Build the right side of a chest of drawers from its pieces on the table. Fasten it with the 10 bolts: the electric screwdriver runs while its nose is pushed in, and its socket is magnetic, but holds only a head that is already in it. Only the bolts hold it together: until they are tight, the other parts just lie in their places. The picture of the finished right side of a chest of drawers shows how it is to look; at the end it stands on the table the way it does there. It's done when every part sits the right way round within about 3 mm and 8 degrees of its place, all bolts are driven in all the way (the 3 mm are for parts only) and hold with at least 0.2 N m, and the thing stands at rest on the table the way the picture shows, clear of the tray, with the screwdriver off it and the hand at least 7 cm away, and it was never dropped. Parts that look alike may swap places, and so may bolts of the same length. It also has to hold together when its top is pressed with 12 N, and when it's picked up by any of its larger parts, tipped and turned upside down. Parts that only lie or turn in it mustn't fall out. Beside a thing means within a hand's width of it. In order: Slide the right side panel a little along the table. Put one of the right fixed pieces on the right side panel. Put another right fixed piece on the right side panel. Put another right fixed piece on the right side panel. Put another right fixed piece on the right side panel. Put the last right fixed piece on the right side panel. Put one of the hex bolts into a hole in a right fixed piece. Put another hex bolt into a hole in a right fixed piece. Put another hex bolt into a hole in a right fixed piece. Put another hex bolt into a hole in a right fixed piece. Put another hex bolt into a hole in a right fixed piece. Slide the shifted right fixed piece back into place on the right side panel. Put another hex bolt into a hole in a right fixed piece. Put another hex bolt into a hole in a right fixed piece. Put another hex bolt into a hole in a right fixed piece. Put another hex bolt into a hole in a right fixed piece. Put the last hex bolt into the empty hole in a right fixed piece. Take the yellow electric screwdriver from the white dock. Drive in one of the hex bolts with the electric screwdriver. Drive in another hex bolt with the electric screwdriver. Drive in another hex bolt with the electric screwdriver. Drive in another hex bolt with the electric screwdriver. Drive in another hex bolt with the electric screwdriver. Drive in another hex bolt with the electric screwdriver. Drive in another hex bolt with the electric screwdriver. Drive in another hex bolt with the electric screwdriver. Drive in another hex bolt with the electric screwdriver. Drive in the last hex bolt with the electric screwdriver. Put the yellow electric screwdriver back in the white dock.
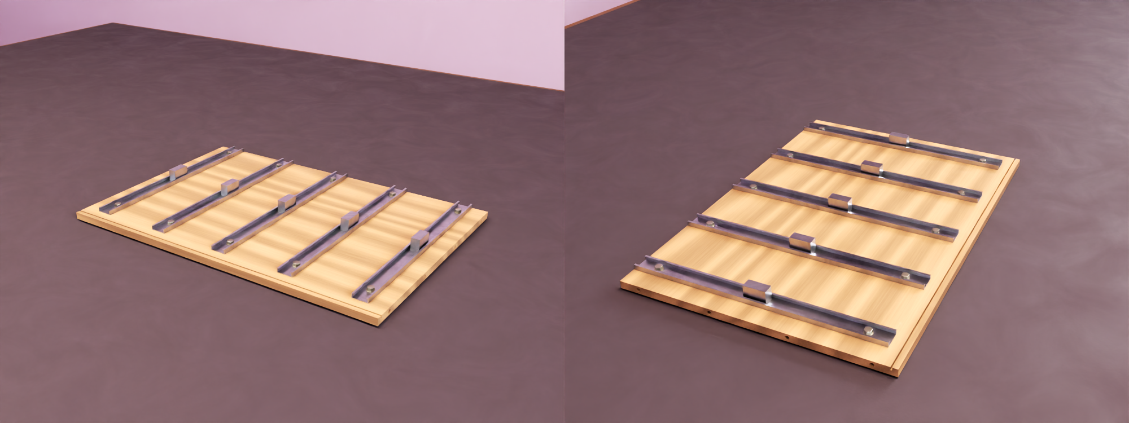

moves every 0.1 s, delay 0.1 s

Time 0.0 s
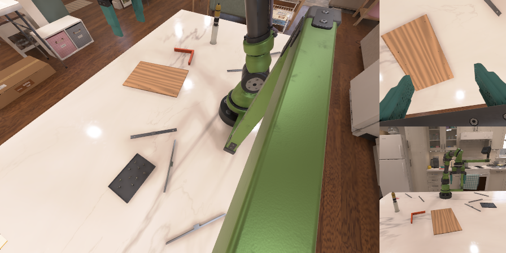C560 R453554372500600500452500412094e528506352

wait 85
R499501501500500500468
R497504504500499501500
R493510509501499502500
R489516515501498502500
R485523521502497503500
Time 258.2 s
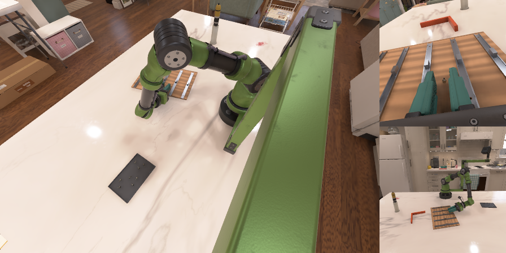C560 R471625384527528592596500471022e491541322

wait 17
R500500500500500500493
hold
R500500501500499500500
R501501502
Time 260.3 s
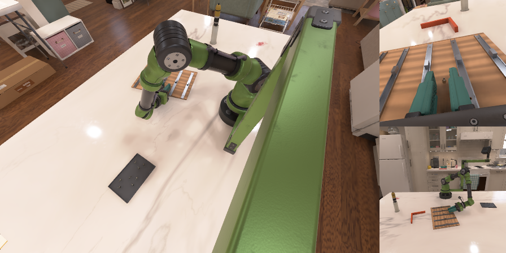C560 R471625384527527592596500472022e491541322

R501501503500498500500
R502502503
R502502503
R502501503
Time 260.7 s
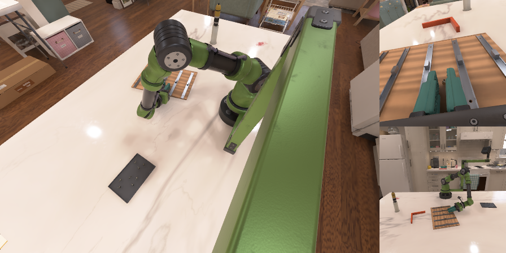C560 R471626385525527593596500474015e491541323

R501500503
hold
hold
hold
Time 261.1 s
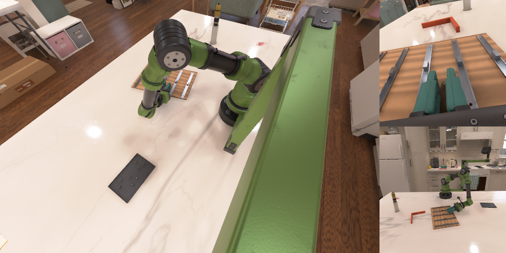C560 R471626386525527593596500474015e491541323

hold
hold
hold
hold
hold
hold
R499500500
R498500499
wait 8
R500500500500500500493
hold
hold
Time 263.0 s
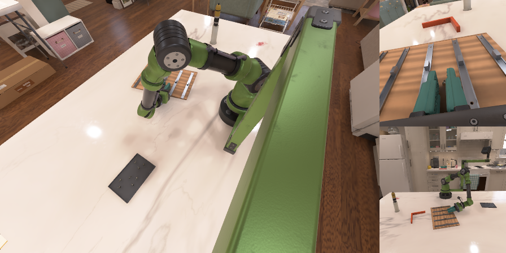C560 R471626385525527593596500474015e491541323

hold
R500500500500500500497
hold
hold
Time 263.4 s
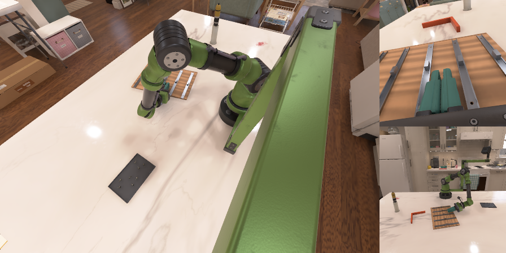C560 R471626385525527593596500474005e491541323

hold
R500500500500500500497
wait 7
R500498500
R500495500
R500490501499499500500
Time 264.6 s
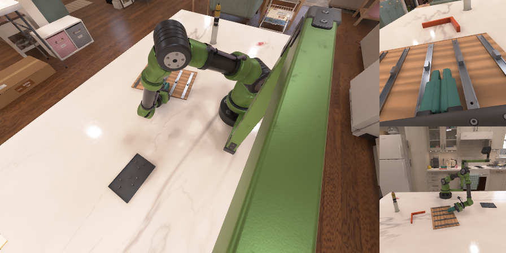C560 R471626385525527593596500474005e491541323

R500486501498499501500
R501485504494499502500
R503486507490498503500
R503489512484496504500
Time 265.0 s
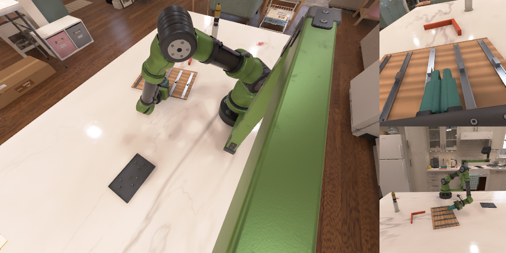C560 R471620387523534591597500475005e497531327

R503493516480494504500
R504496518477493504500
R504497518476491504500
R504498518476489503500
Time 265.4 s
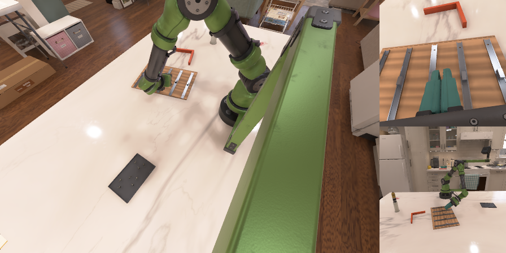C560 R473617393514557581599500483005e506519337

R504500518476487502500
R503501518477485500500
R502500519477483499500
R501500519478481498500
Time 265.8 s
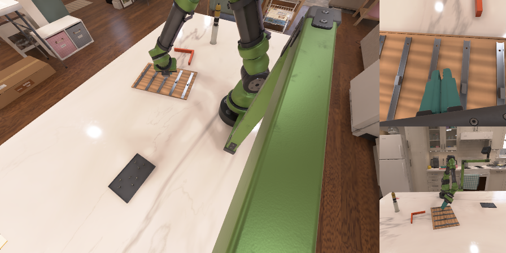C560 R475617401498584554600499505005e523508354

R501501518481480497500
R501502517483479496500
R501503517483477495500
R502505517484476494500
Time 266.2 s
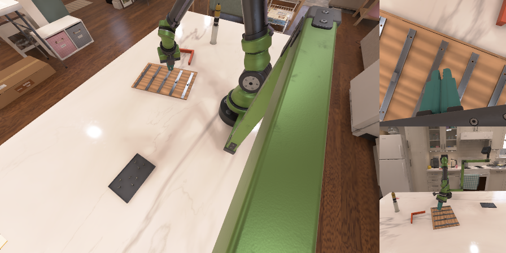C560 R475617408491595531595499530005e528508364

R502507516486474492500
R501508514488473492500e505519542
R501509511491477493500e511521544
R501509509495483496500e515522541
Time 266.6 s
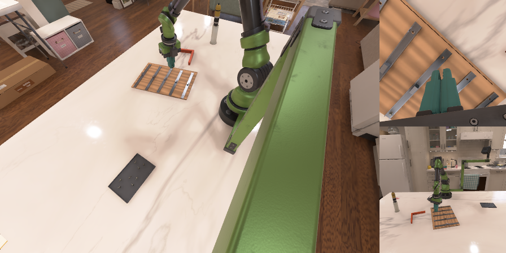C560 R475620415495600507578500562005e530514381

R500507505498490498500e511516527
R500505502499496499500
R500503500
hold
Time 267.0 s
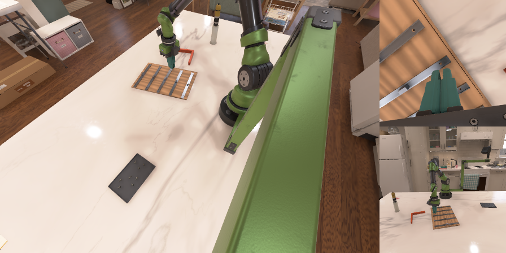C560 R475623417499600501567500575005e535520393

hold
hold
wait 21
R498501501
R495502501
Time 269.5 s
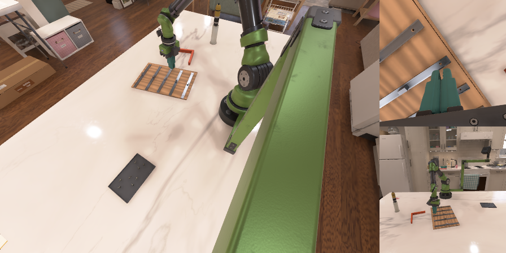C560 R475623417499600501567500574005e534521393

R491503502
R488504503
R488506503
R492507501
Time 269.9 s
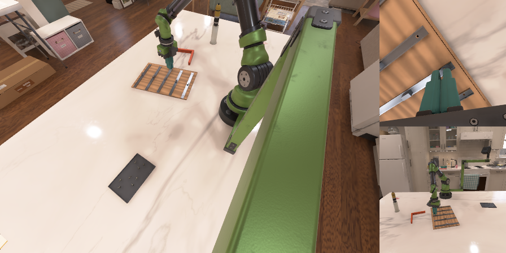C560 R472624418499600501567500574005e532523394

R497505500
R499503500
R499501501
R497500501
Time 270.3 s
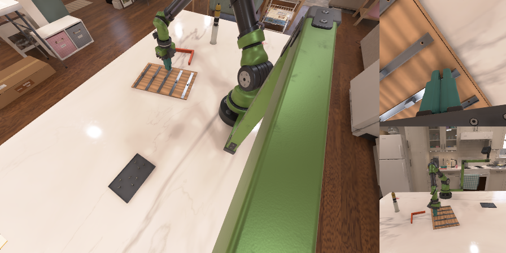C560 R470626418499600501567500574005e530525395

R497500501
R498500501
R499500500
R500499499
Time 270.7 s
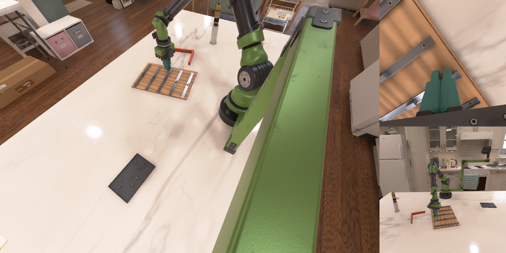C560 R469626419499600501567500574005e529525395

R501498499
R502496499
R505494498
R510494496
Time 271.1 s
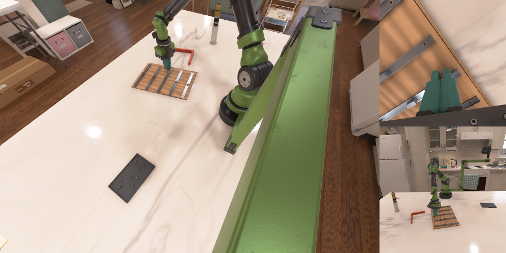C560 R469626419499600501567500574005e530525395

R513495495
R512496496
R509497497
R505499498
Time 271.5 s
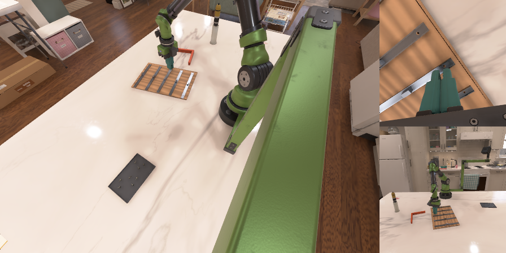C560 R474623417499600501567500574005e534521392

hold
R500500500
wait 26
R499500501
R497501503
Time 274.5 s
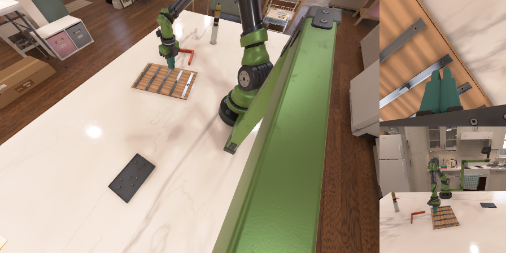C560 R475623416499600501567500574005e534520392

R495503506
R492505508
R490505509e495511510
R492506507
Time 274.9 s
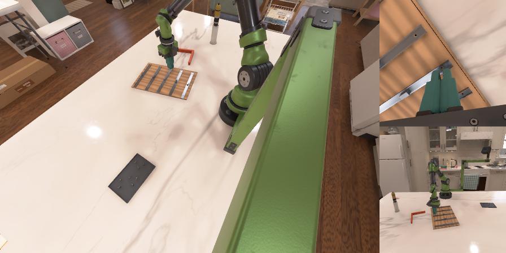C560 R472625419499600501567500574005e532524395

R495505505
R498505502
R500503500
R500502499
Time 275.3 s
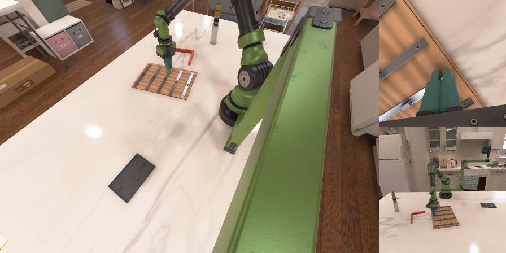C560 R471626421499600501567500574005e531526397

hold
R500501500
R500501501
hold
hold
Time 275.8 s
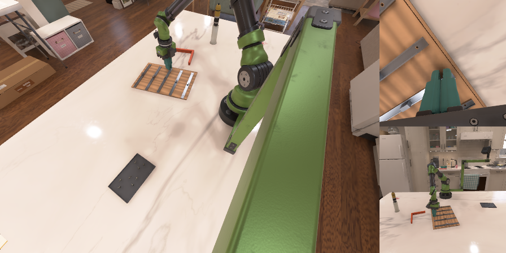C560 R471627421499600501567500574005e531526397

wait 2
R500501499
hold
R500502500
R499502501
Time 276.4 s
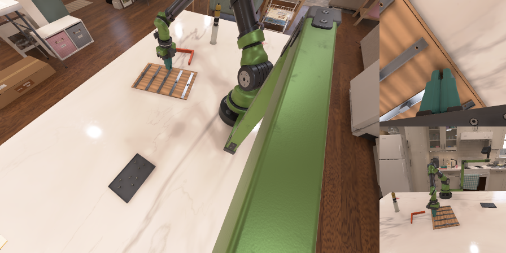C560 R471627421499600501567500574005e531526397

R499502501
R499502500
R500501500
hold
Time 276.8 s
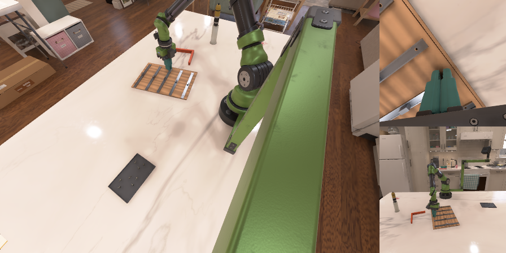C560 R470628421499600501567500574005e530527397

hold
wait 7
R501501499
hold
hold
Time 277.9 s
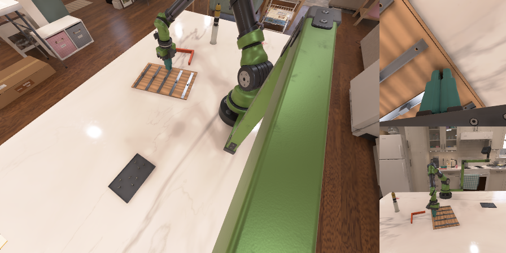C560 R470628421499600501567500574005e530527397

hold
R500501500
hold
R499501501
hold
R499501502
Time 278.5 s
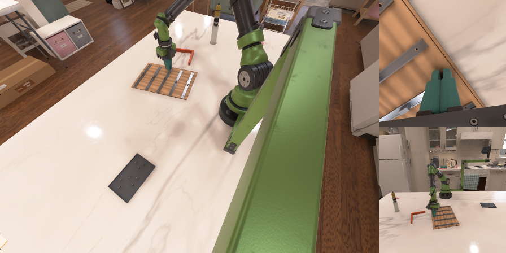C560 R470628421499600501567500574005e530527397

R500501502
R501501501
hold
hold
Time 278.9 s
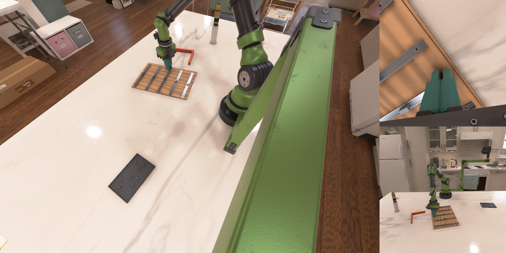C560 R470628421499600501567500574005e530527397

R501501500
hold
R501502500
R501502500500502500500
R501502500500507500500
R501502501500515500500
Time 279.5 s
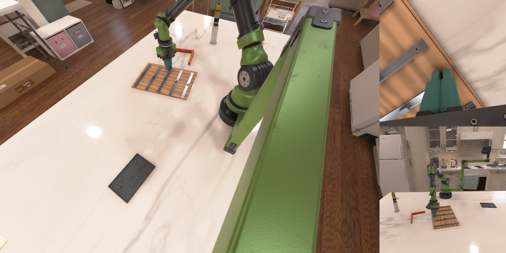C560 R470628421498600501569500573005e530526397

R502502501500525499500
R503502501500533499500
R504502501500538500500
R504502501500540500500
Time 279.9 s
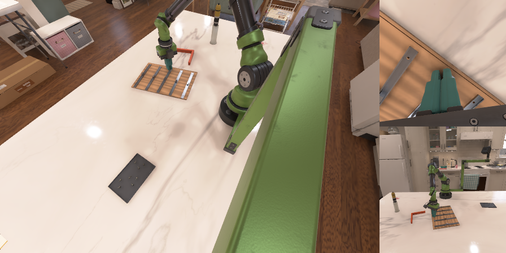C560 R471628422499600501588500548005e529526395

R504502500500540499500
R504502500500540499500
R504502500500540500500
R504502499500540500500
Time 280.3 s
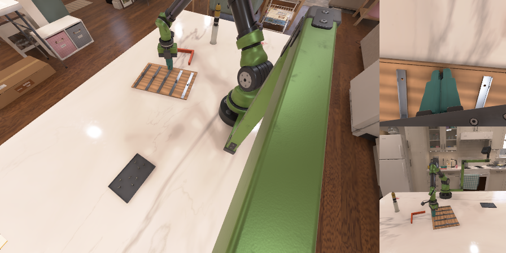C560 R473628422500600502600500492005e527524392

R504502498500540500500
R503502497500540499500
R503502497500541499500
R503502496500541499500
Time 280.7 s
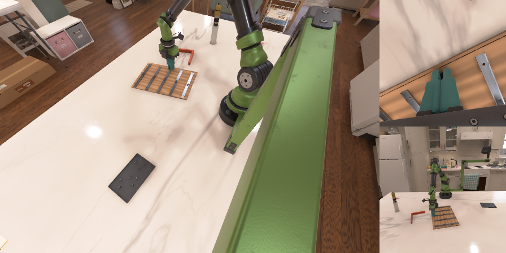C560 R474628421501600501574500432005e524522388

R502502496500540500500
R502502497500540500500
R501502497500540500500
R500503497500540499500
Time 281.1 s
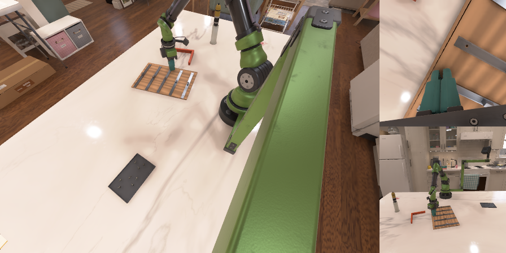C560 R475628420501600500524500403005e522520384

R500502496500540499500
R499502496500540500500
R499502496500541500500
R498502496500541500500
